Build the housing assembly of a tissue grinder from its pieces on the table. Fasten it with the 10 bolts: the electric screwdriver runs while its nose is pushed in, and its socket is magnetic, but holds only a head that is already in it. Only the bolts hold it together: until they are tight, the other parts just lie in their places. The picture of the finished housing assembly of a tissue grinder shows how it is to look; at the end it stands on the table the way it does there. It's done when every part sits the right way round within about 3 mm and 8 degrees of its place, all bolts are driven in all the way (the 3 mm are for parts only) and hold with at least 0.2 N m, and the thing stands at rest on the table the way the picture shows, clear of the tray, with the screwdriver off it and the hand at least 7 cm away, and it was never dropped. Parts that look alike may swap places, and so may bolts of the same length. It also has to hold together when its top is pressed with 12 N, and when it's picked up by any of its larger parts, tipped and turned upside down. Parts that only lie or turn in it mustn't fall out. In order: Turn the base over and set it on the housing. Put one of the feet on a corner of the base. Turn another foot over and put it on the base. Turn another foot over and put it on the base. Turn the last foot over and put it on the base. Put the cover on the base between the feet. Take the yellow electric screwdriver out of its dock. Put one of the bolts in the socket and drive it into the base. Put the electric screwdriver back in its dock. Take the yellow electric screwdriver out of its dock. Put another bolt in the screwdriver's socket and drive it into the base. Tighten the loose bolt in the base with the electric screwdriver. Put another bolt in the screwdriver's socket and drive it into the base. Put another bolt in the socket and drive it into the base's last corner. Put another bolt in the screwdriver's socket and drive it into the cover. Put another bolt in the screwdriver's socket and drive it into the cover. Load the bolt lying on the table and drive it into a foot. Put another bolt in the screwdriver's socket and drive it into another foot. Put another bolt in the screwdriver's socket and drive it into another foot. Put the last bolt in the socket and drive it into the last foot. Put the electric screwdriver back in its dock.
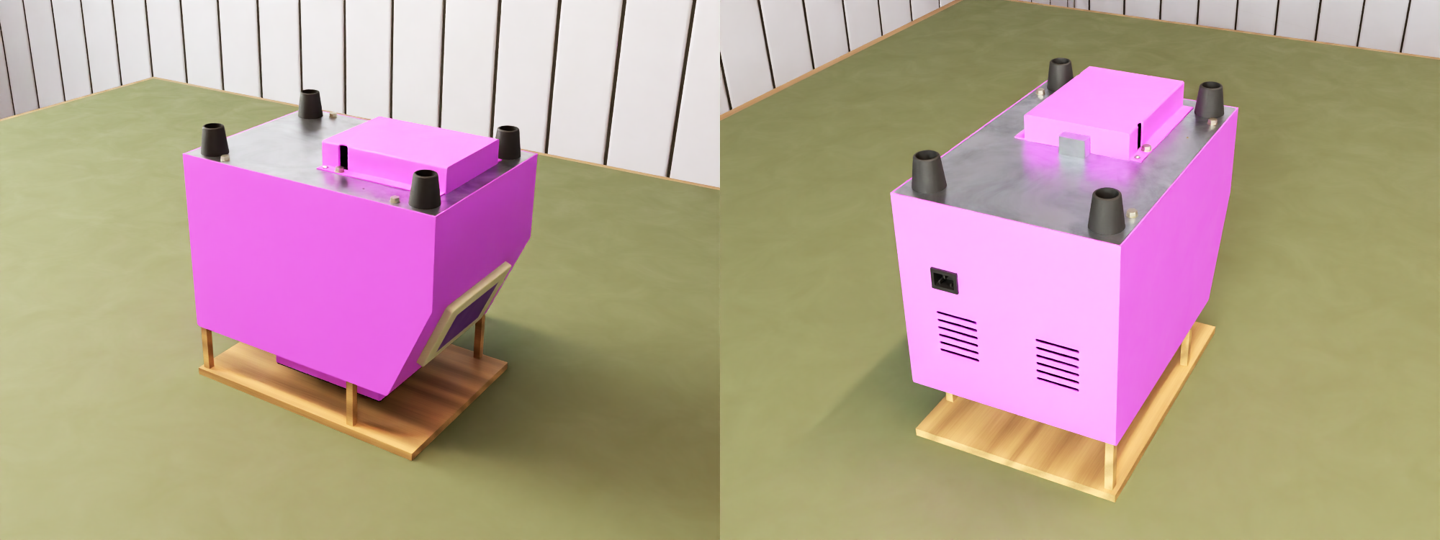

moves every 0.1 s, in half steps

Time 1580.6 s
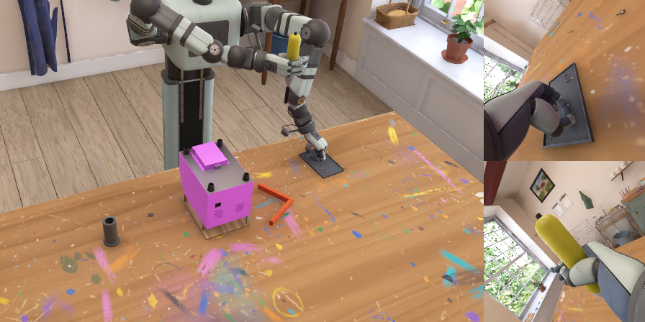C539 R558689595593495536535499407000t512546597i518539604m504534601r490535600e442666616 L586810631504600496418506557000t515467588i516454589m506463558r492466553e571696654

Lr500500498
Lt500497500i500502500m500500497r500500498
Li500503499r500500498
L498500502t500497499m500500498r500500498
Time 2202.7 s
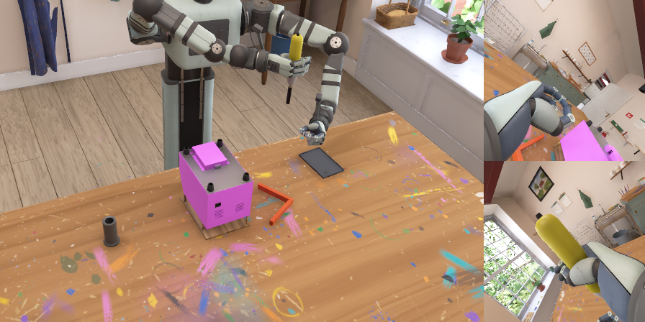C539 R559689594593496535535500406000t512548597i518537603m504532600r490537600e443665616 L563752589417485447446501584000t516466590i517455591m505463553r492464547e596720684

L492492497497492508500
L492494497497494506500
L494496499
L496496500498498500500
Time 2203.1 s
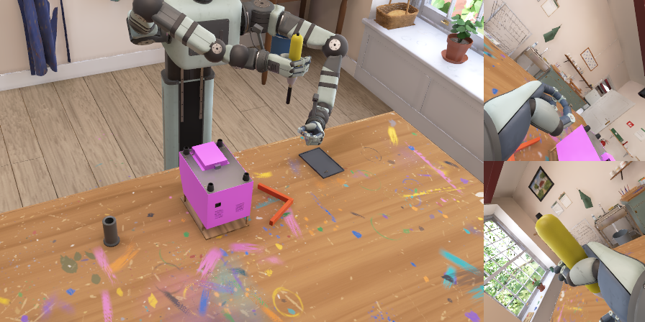C539 R559689594593496535535500406000t512548597i518537603m504532600r490537600e443665616 L562751588420479443442500581000t516466590i517455591m505463553r492464547e595721683

hold
L496498502500500500500
hold
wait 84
Li500505498
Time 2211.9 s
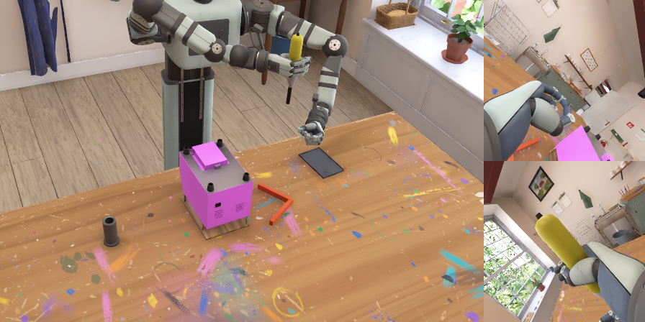C539 R559689594593496535535500406000t512548597i518537603m504532600r490537600e443665616 L562751588421479443442500581000t516466590i517455591m505463553r492464547e595722683

hold
hold
hold
hold
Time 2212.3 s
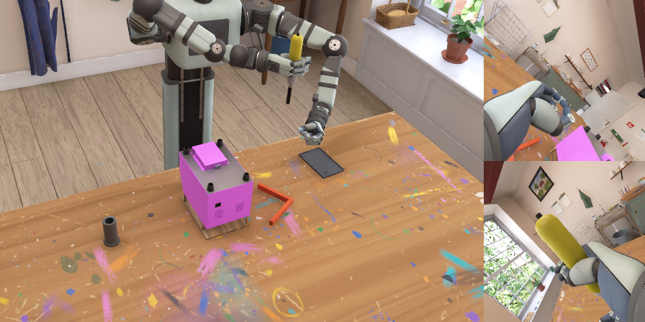C539 R559689594593496535535500406000t512548597i518537603m504532600r490537600e443665616 L562751588421479443442500581000t515466590i516455591m505463553r492464547e595722683

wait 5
Rt505516490i498485492
R498504502500496500500
R502514500500492500500 Lt500494496
R510530497498486502500i498484491
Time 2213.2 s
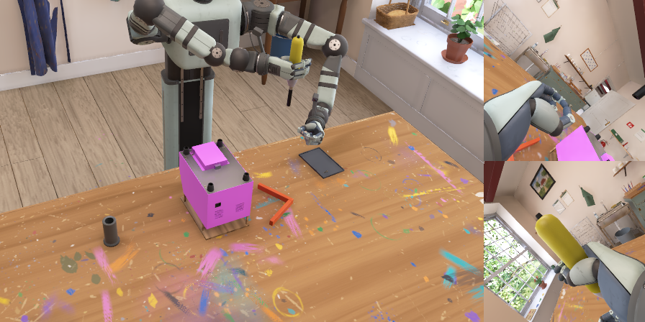C539 R560691594592496538538500407000t511548596i517538603m504532600r490537600e444667615 L562751588421479443442500581000t515466590i516455591m505463553r492464547e595722683

R516542496498478502500
R520550496500472500500 Lt500494497
R522554496500470500500
R520554496500472500500 Li501505497
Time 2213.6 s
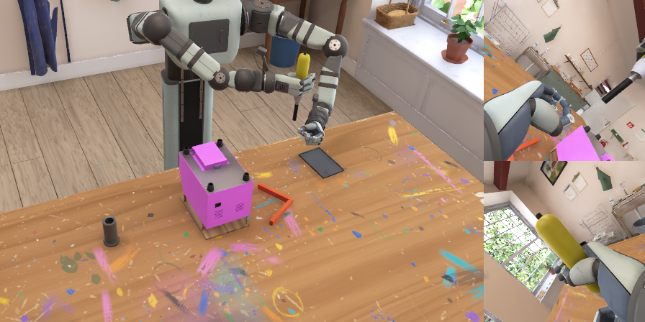C539 R565703593582496557557500418000t511548596i517537603m504532600r490537600e450679610 L562751587421479443442500581000t515466590i516455592m505463553r492464547e595722683

R518550498500472500500
R512538499498478500500
R508526501498486500500
R502510502
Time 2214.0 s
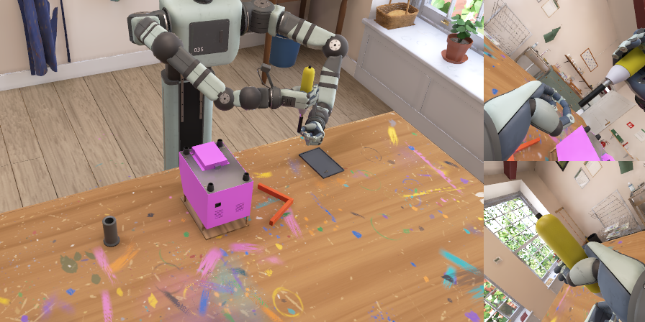C539 R568712593573496568568499427000t511548596i517537603m504532600r490537600e457693607 L562751588421479443442500581000t515466590i516455592m505463553r492464547e595721683

R498500502500498500500
hold
hold
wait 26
Lt501495497
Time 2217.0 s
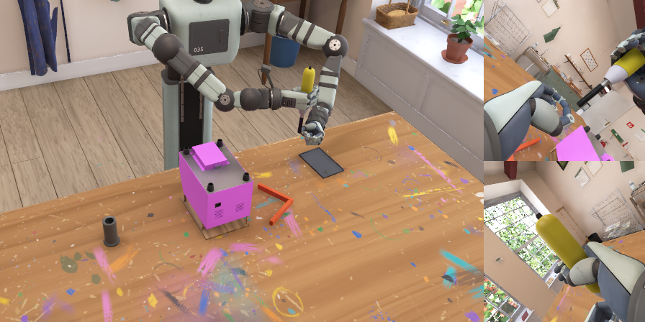C539 R568712593573496568568500427000t511548596i517537603m504532600r490537600e458694607 L562751588421479443442500581000t515466590i516455592m505463553r492464547e595721683

hold
hold
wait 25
R496496504 Li501505496
R501498506498504500500
